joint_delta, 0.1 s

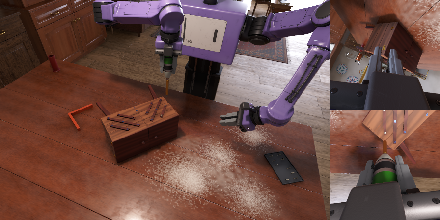R joints 102 32 99 111 -31 -125 109, 406 -58 342, 0 0 -100, 26 -97 0, 37. L joints 136 39 3 108 36 -60 82, 427 203 176, -12 -78 -62, 96 6 -26, 14. Torso joints 767. Base. Camera 1066 182 785, -68 -25 -69, -38 93 3

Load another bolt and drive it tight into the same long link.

R480538507537493496500490 L517445419471465503551498
